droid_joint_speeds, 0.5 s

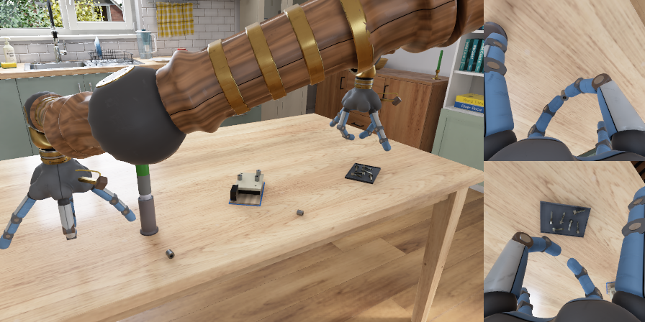R joints 65 96 -121 114 83 -59 -18, 570 -389 129, 0 0 -100, 38 92 0, 24, tips 0 -22 163, 144 0 159, 0 22 163, -144 0 160. L joints 51 66 -84 59 66 -82 -12, 783 517 65, 0 0 -100, -94 34 0, 12, tips 0 15 163, 132 0 168, 0 -16 163, -132 0 168. Torso joints 384. Base. Camera 19 726 524, 66 -65 -38, -70 -71 0

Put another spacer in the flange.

[0.00, 0.00, 0.00, 0.00, 0.00, 0.00, 0.00, 0.88, 0.000, 0.000, 0.000, 0.000, 0.000, 0.000, 0.000, 0.000, 0.000, 0.000, 0.000, 0.000, 0.09, 0.24, 0.10, 0.30, 0.16, -0.30, 0.15, 1.00, 0.000, 0.000, 0.000, 0.000, 0.000, 0.000, 0.000, 0.000, 0.000, 0.000, 0.000, 0.000, 0.000, 0.000, 0.000, 0.000]
